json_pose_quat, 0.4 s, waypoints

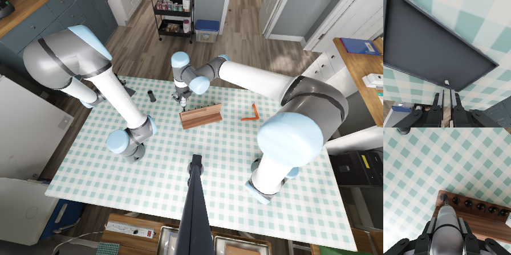R 382 133 194, 2 1 -100, 62 -78 0, 35. L 563 683 47, 48 13 -87, -27 96 0, 10. Camera -100 9 842, 42 6 -91, 15 -99 0
{"right": {"position": [0.382, 0.133, 0.194], "rotation": [0.004, -0.945, -0.328, -0.012], "gripper": 0.035}, "left": {"position": [0.563, 0.683, 0.047], "rotation": [0.254, -0.131, 0.958, 0.032], "gripper": 0.010}}

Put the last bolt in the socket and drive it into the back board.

{"right": {"position": [0.382, 0.133, 0.195], "gripper": 0.026}, "left": {"position": [0.564, 0.683, 0.045], "rotation": [0.257, -0.130, 0.957, 0.036]}}
